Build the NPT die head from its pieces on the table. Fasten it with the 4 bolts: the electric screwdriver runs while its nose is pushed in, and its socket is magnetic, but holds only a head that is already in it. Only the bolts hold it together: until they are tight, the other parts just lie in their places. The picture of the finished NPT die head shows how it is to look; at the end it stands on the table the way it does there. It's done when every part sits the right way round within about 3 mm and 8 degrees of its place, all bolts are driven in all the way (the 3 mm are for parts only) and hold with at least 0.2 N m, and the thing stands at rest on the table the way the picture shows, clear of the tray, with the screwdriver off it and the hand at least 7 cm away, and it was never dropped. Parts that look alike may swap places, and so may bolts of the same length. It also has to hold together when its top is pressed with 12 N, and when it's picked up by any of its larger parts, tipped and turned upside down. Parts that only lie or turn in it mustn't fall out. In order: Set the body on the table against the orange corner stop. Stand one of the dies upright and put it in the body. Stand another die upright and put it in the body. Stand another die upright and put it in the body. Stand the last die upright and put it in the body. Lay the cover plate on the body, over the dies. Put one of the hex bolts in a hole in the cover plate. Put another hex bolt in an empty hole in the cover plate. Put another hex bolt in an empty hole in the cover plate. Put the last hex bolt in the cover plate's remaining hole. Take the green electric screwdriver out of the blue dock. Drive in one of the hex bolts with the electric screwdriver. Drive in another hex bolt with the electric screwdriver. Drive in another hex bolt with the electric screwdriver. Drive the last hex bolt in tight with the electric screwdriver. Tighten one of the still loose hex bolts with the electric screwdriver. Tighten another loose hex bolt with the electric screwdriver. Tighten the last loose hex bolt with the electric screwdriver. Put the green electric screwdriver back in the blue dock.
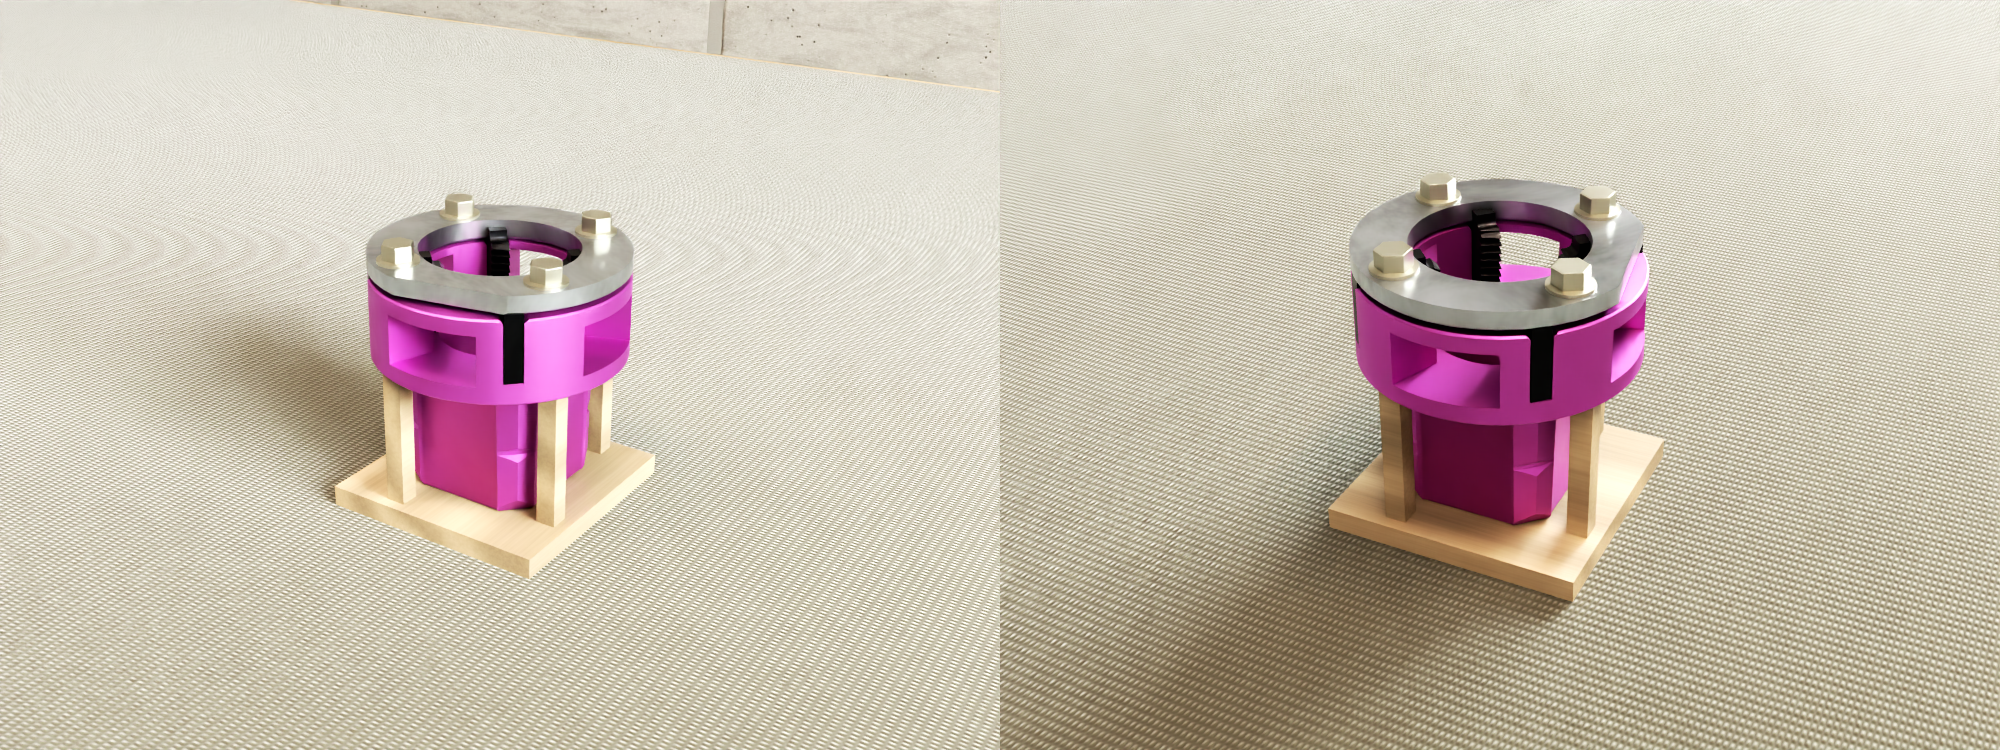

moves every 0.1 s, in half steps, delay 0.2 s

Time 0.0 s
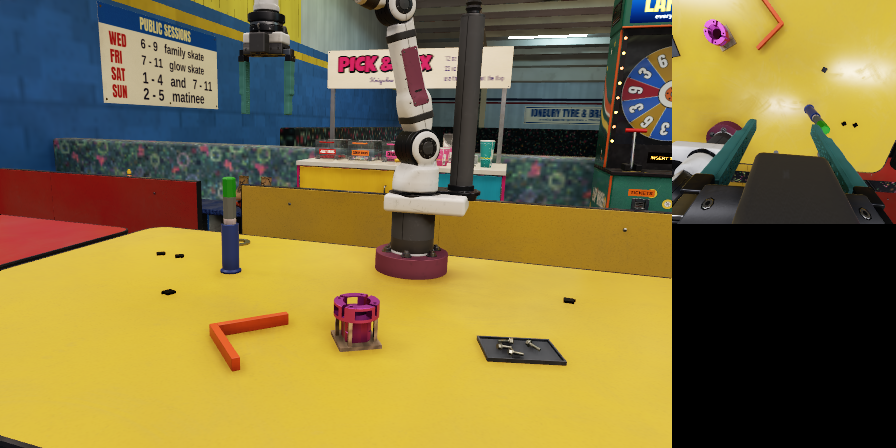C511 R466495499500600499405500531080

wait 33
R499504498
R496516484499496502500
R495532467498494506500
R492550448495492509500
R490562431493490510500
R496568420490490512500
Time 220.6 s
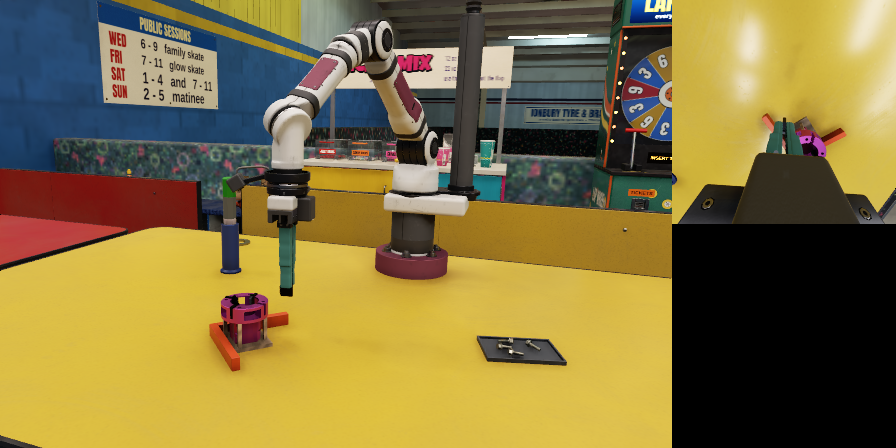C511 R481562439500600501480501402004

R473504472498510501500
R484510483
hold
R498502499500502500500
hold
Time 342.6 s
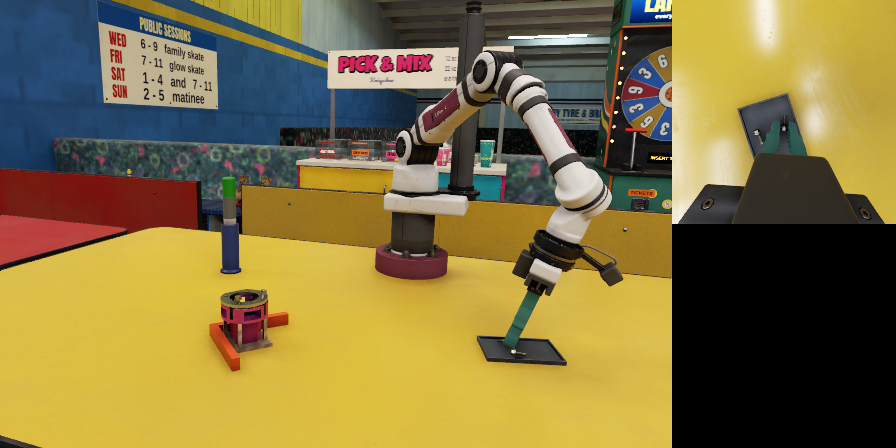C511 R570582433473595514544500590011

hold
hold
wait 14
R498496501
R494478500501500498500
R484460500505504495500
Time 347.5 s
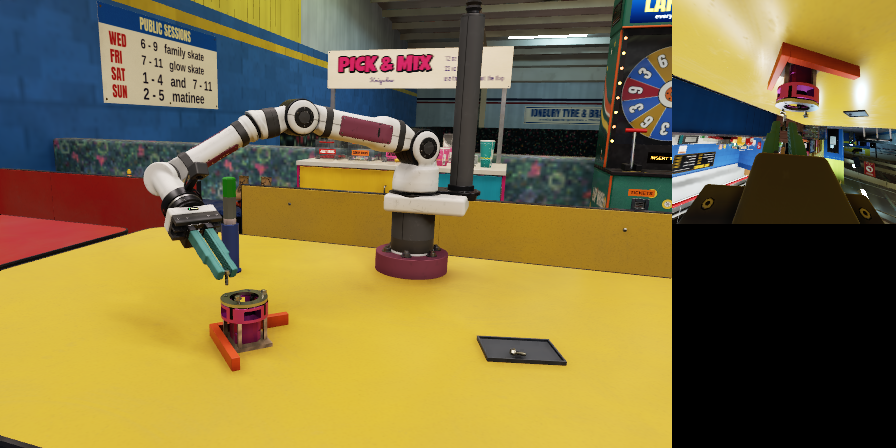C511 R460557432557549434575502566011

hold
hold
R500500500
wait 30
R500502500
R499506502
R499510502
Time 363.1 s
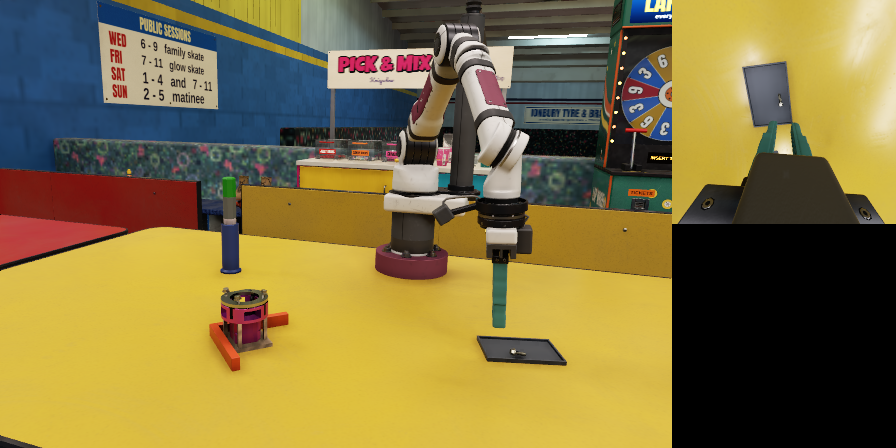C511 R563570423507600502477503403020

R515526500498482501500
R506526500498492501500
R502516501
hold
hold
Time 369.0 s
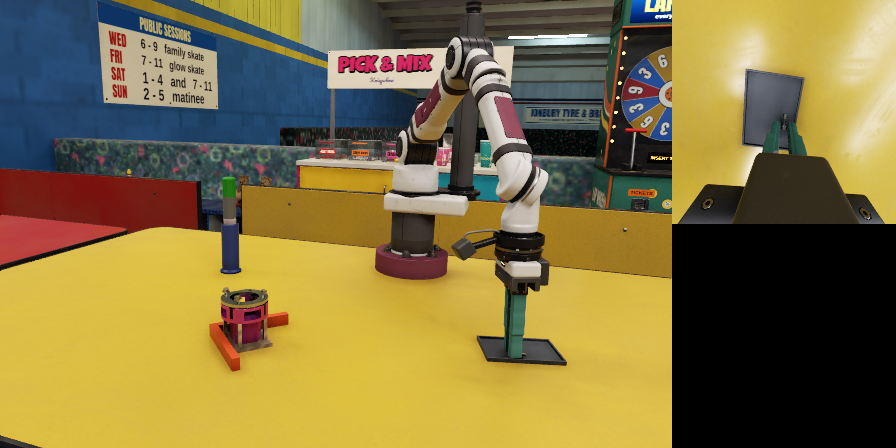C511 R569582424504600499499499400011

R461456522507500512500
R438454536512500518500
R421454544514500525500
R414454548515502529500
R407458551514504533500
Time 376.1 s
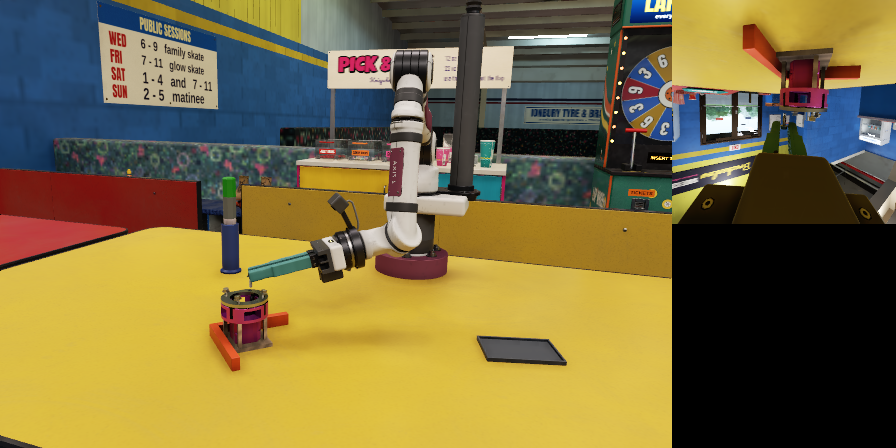C511 R467559440405523480520497402011

R498504499
R498504499
R498504499
R498504499
R500500500500500500500
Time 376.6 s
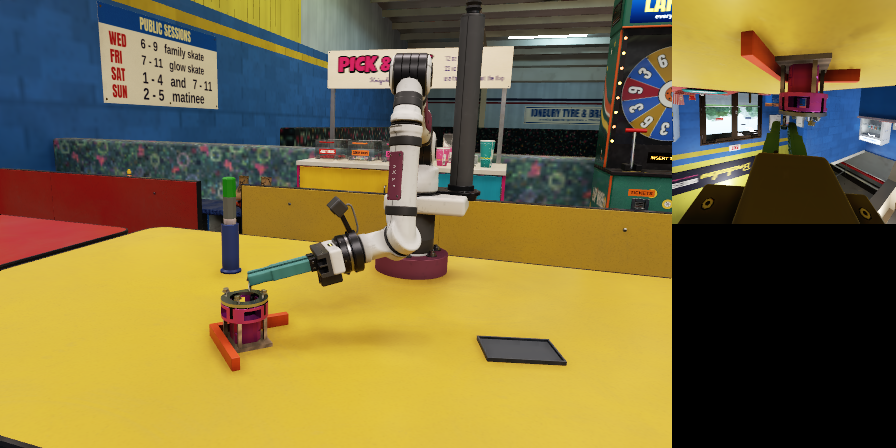C511 R467560440405523480520496402011

R498500499
hold
hold
hold
hold
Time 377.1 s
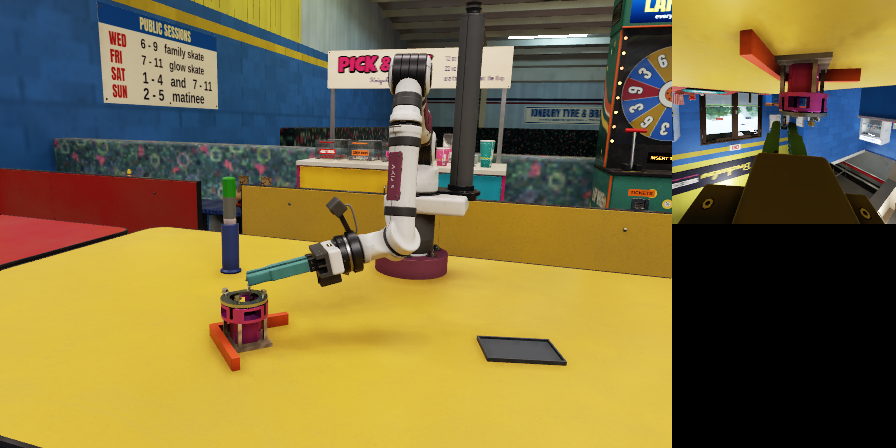C511 R466560440405522480520496402011

hold
hold
R500498500
R500494500
R500492500
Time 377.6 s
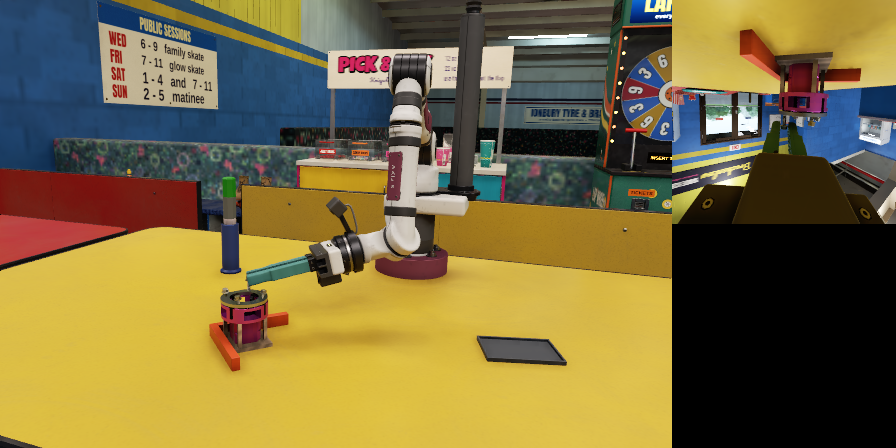C511 R466560440405522480520496402011

R498490499
R498492499
hold
hold
hold
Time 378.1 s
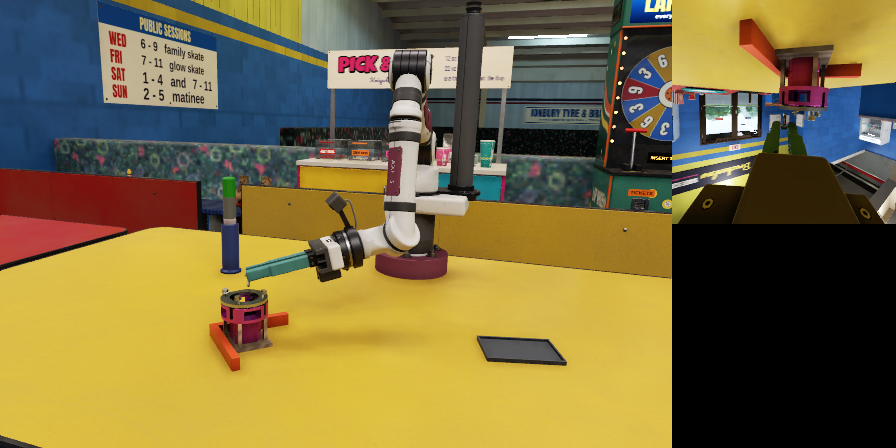C511 R466558440405523480520496402011

hold
hold
hold
hold
hold
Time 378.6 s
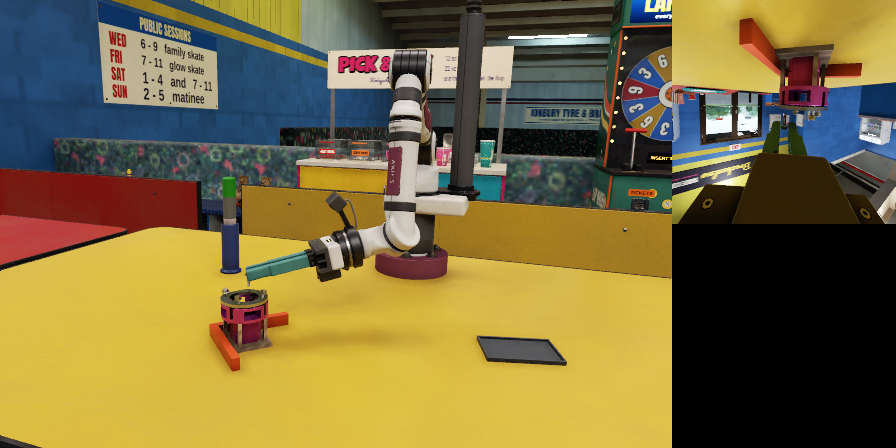C511 R466558440405522480520496402011

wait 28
R502502501
R504504501
R504506501
R502506501
R500506500
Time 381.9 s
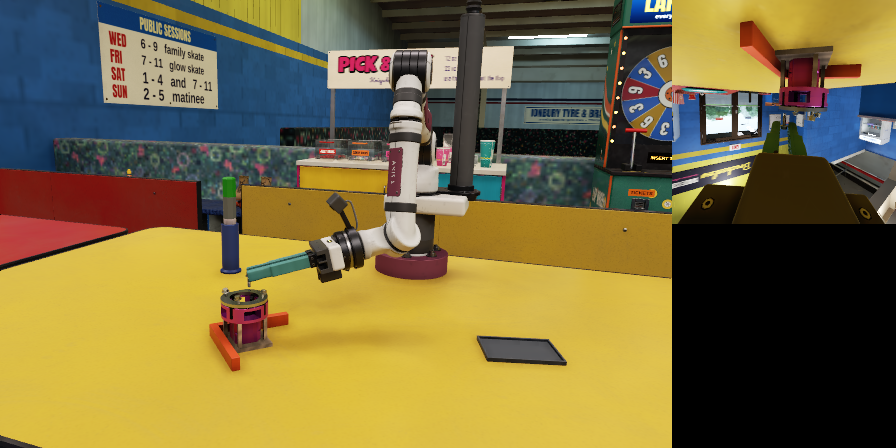C511 R467559440405522480520496402011

hold
R498502499
R498504499
hold
R499504502
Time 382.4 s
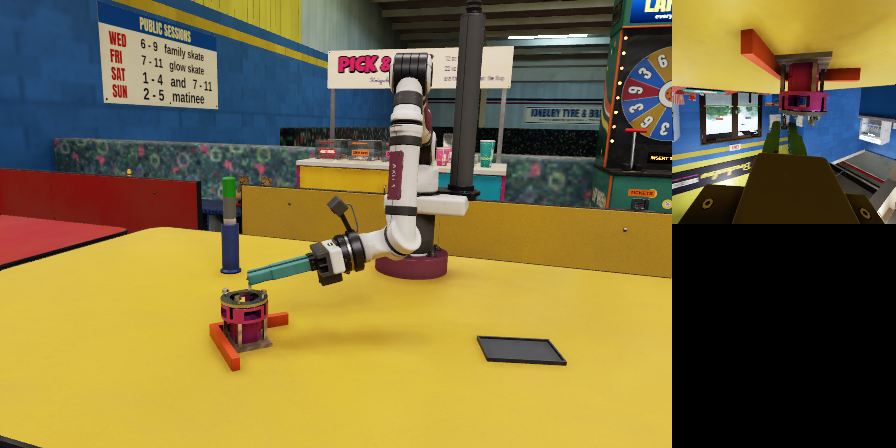C511 R467560440405522480520496402011

R499506502
R500500500500500500500
hold
hold
hold
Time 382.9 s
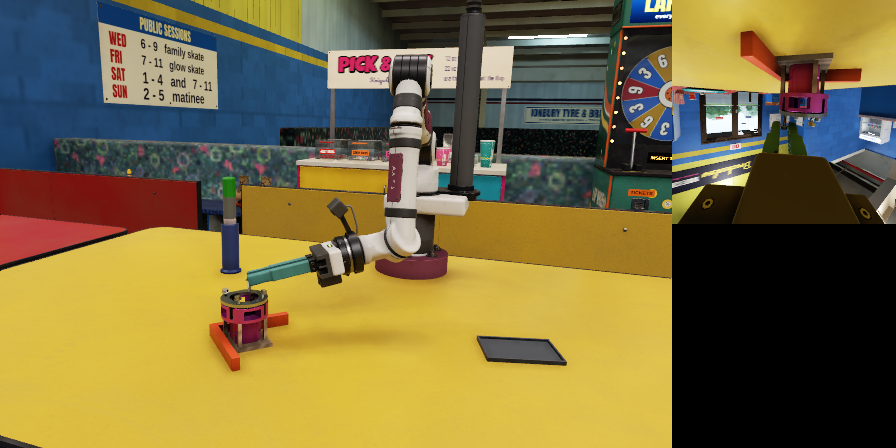C511 R467560440404522480520496402011

hold
hold
hold
hold
R498502499501500498500
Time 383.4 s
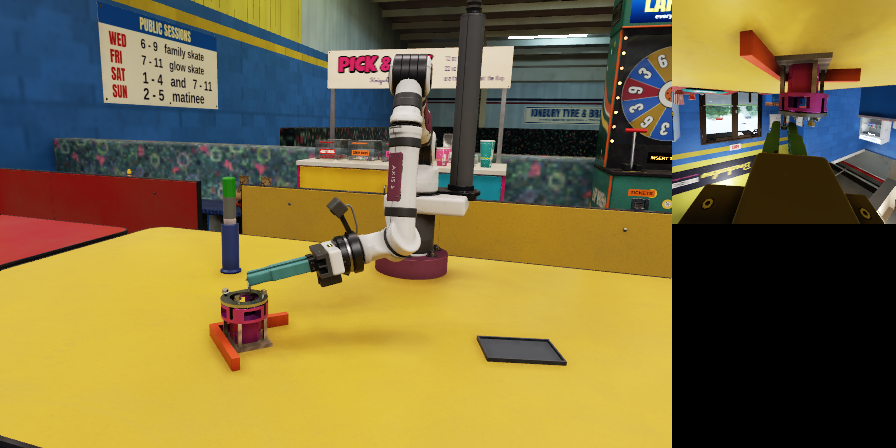C511 R467560440405522480520496402011

hold
R500504500
R502506501
R500500500500500500500
hold
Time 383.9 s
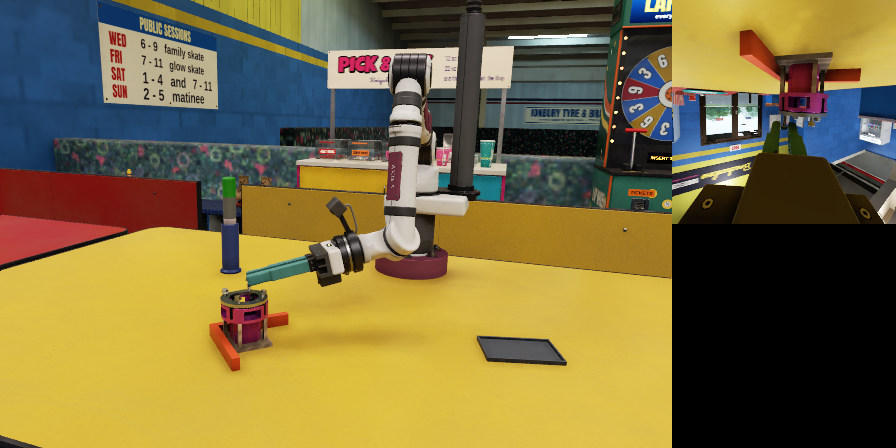C511 R466560440405522480520496402011

hold
hold
hold
hold
hold
hold
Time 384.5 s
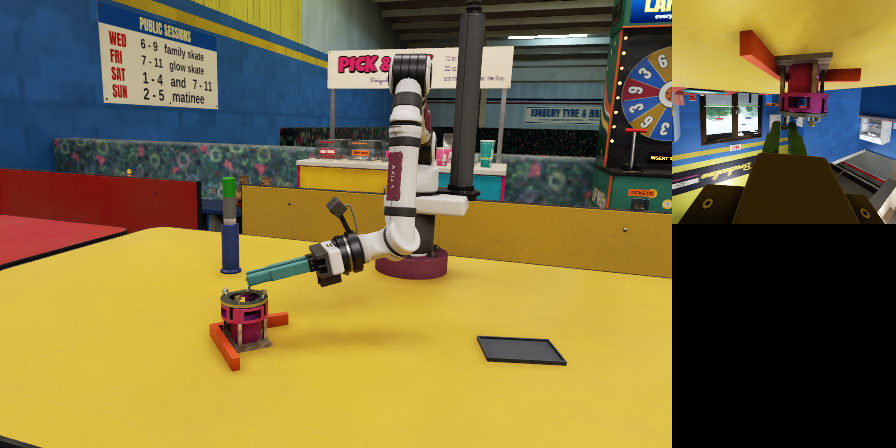C511 R466560440405522480520496402011

R500498500
R500494500500498500500
R500490500
R500488500
R500492500
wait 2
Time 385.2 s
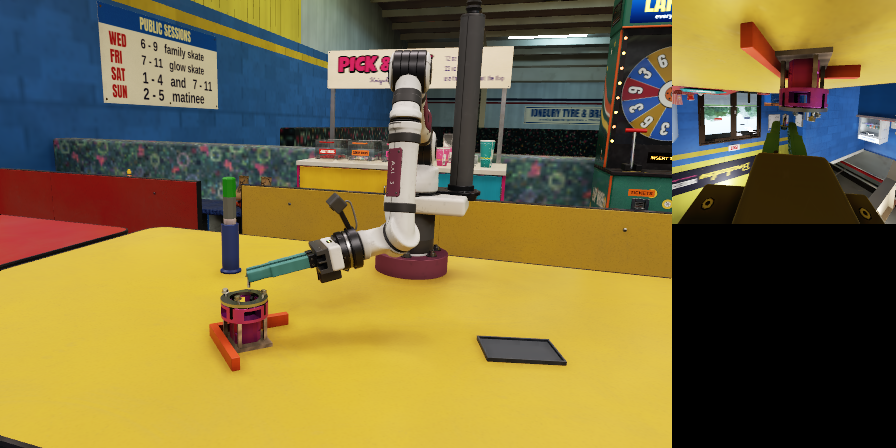C511 R466558440405523479521496402011

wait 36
R502502501
R504506501
R504508501
R502506501
R499504502
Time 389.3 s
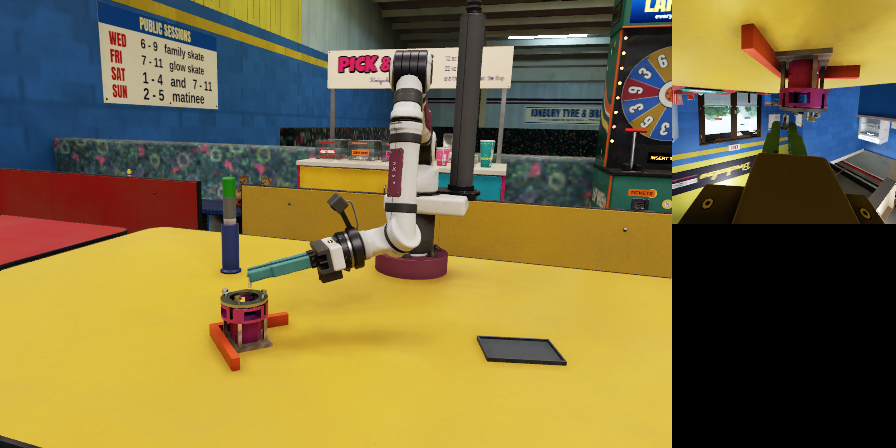C511 R467559440405522479520496402011

R498502501
R498502499
R498504499
R498504499
R498504499
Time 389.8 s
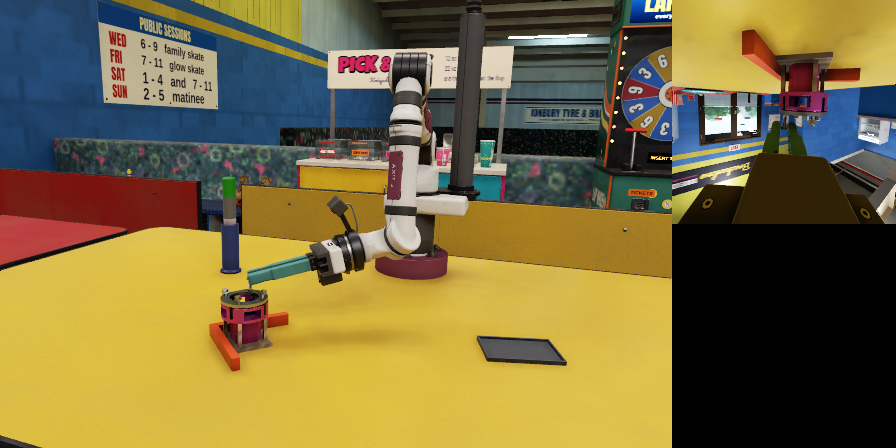C511 R467560440405522479520496402011

R500506500
R500500500
hold
hold
hold
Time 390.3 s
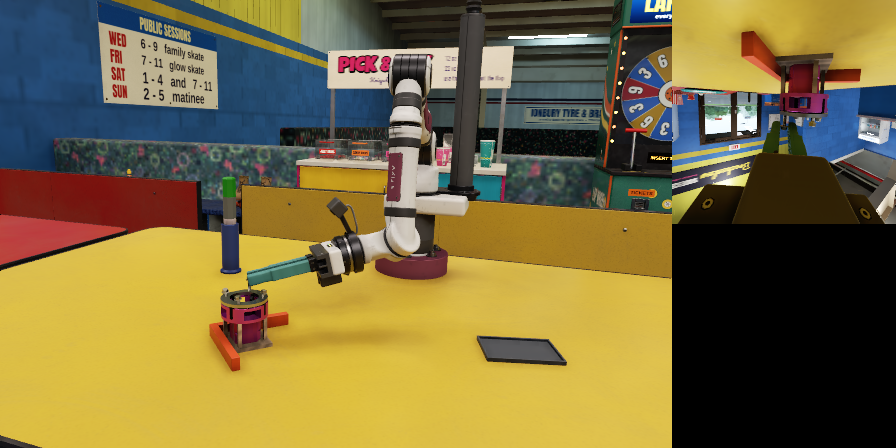C511 R467560440405522479520496402011

hold
hold
hold
hold
hold
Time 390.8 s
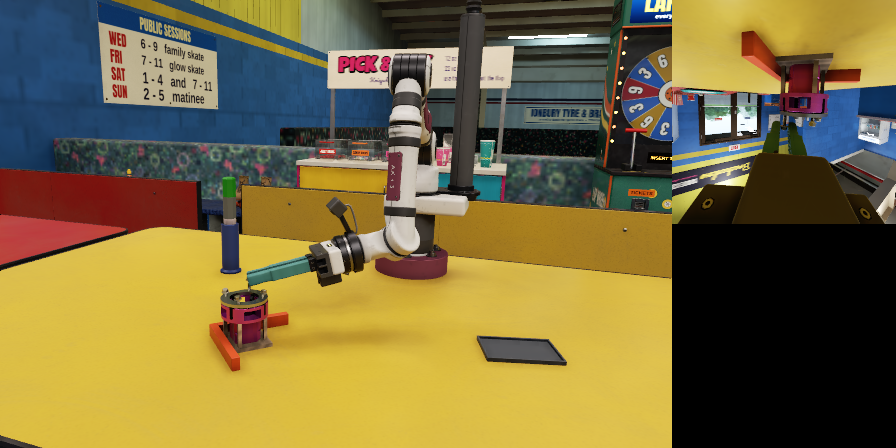C511 R466560440405522479520496402011

R500502500
R500504500
R500506500
R500500500500500500500
hold
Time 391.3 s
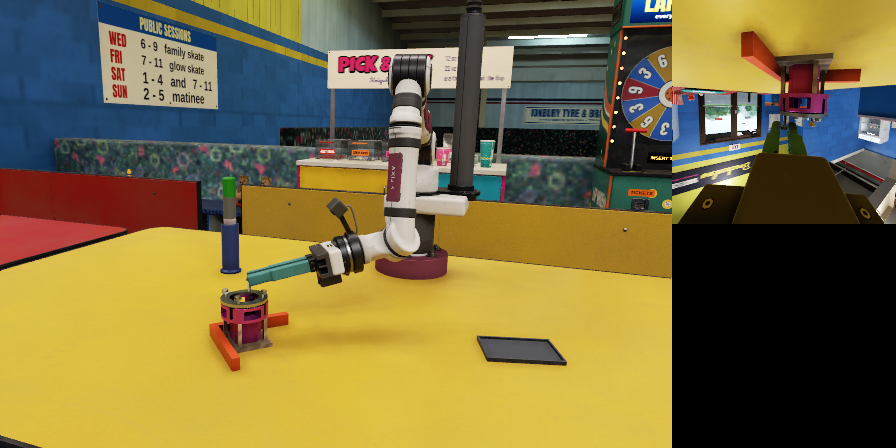C511 R467560440405522479520496402011

R500500500501500498500
hold
hold
hold
hold
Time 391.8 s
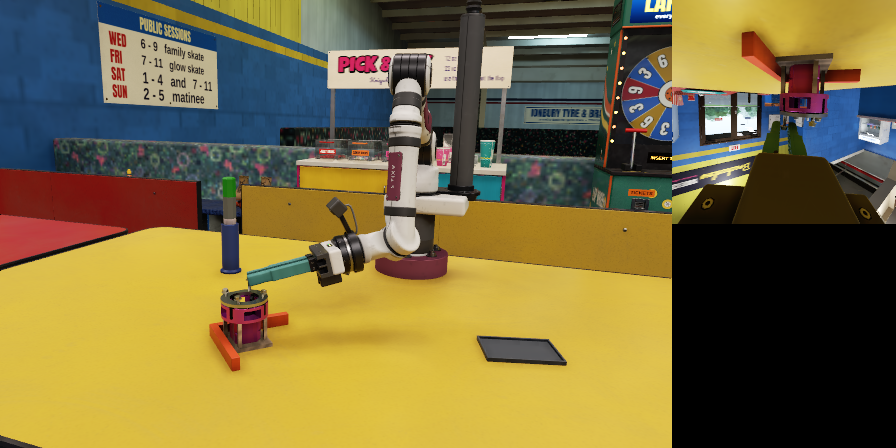C511 R467560440405523479520496402011

hold
hold
R500502500
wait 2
R500504500
hold
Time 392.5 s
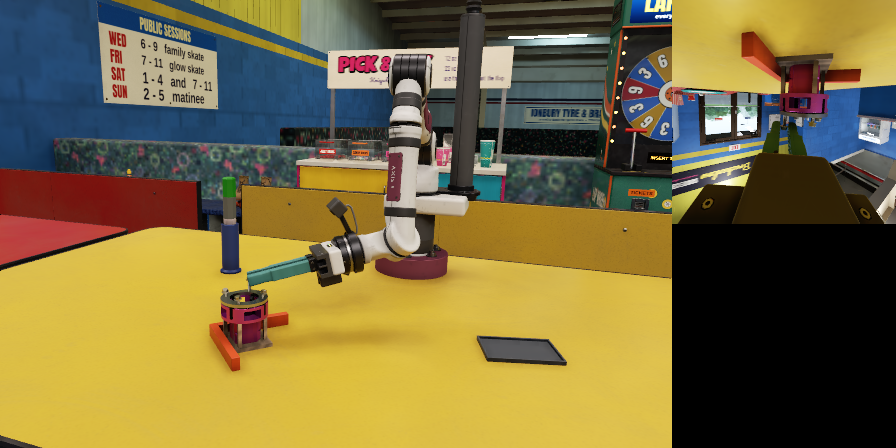C511 R467560440405522479520496402011

R500502500
R498502499
hold
R499502502
R501502502
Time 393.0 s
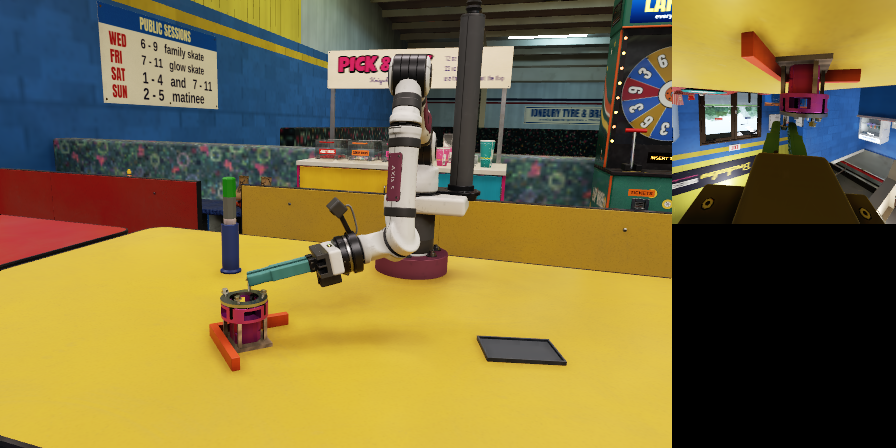C511 R466560440405522479520496402011

hold
R502502499
hold
R500502500
hold
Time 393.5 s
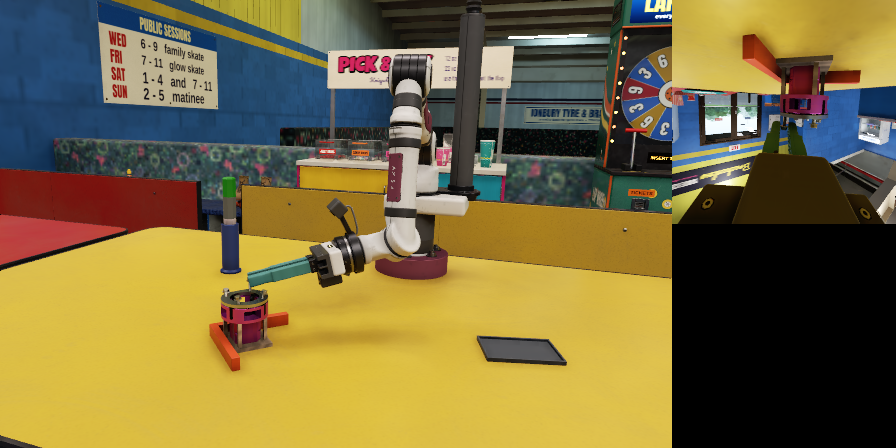C511 R467561440405523479520496402011

R500502500
R500502500
R500502500
R500502500
R500504500
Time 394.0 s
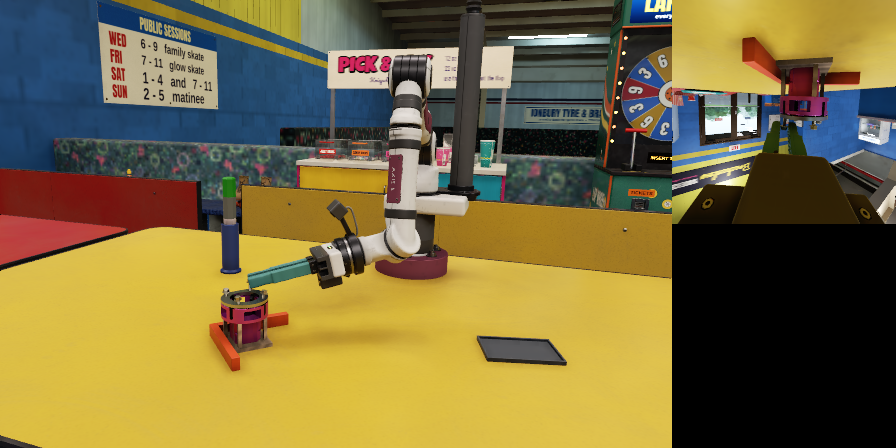C511 R467561440405523479520496402011

hold
R500502500
R500502500
R500502500
R500504500
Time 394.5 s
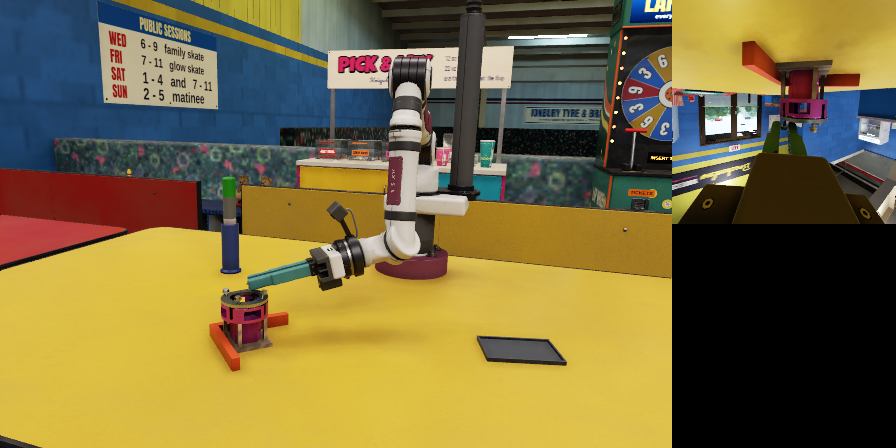C511 R467562440405523479520496402011

hold
R500502500
R500502500
R500504500
hold
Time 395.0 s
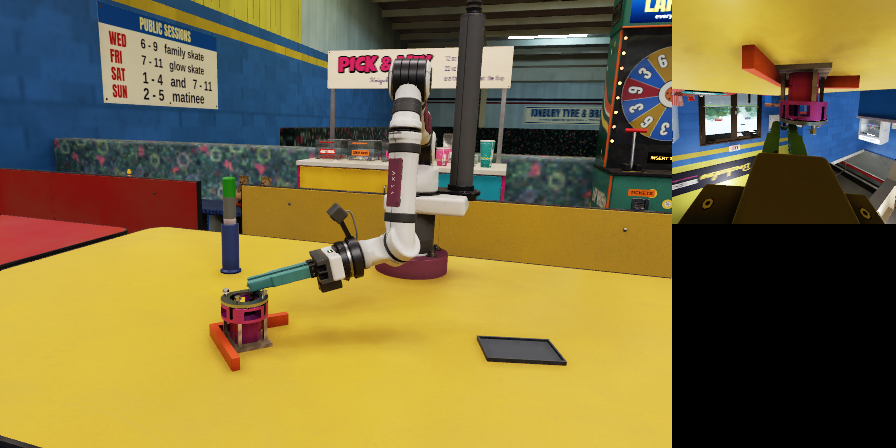C511 R467563440405523479520496402011

R500504500
hold
hold
R500502500502500501500
hold
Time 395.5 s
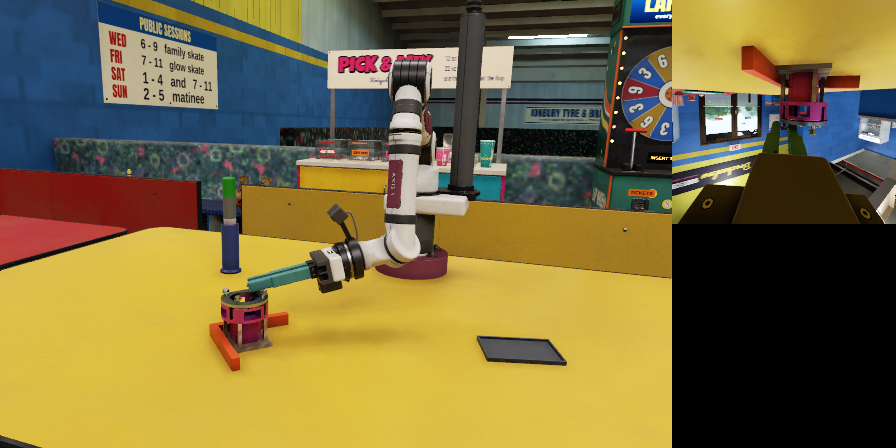C511 R467563440405522479520496402011

R500502500500500500500
R500500500
hold
hold
hold
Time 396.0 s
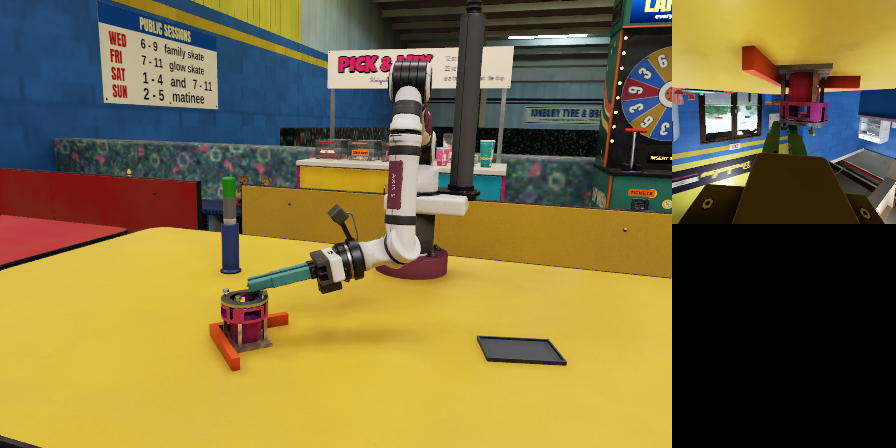C511 R467563440404521480520496402011

hold
hold
hold
R500498500
R500496500
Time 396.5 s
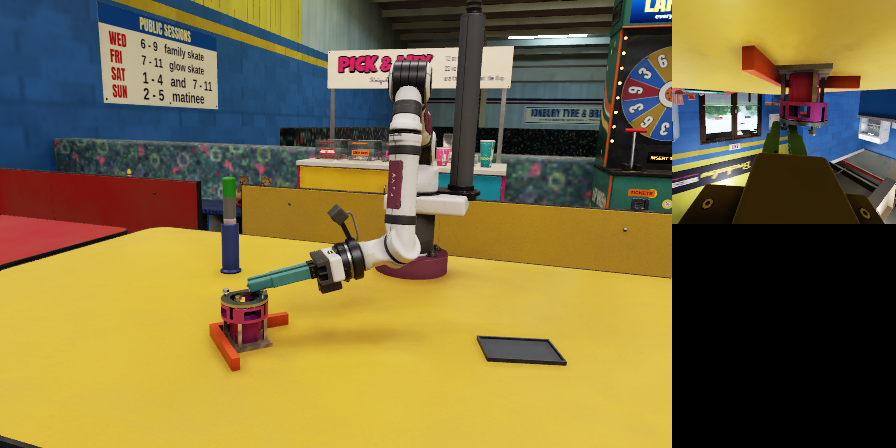C511 R467563440405521480520496402011

R500498500
R500500500501500498500
R500502500
R500504500
hold
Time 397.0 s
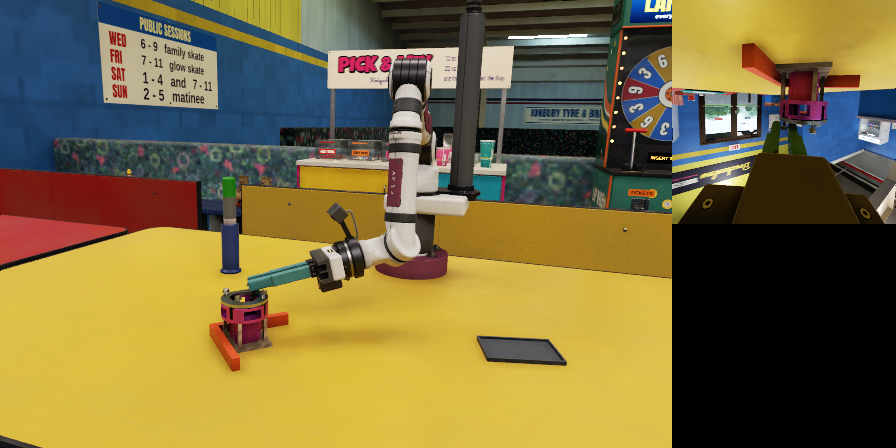C511 R467563440405522479520496402011

R500500500500500500514
R500500500500500500506
hold
hold
hold
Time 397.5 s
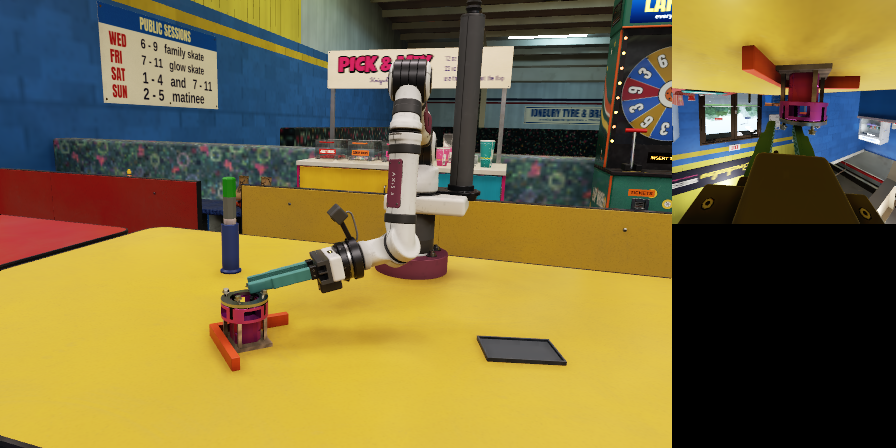C511 R467563440405522480520496402020

hold
hold
hold
hold
hold
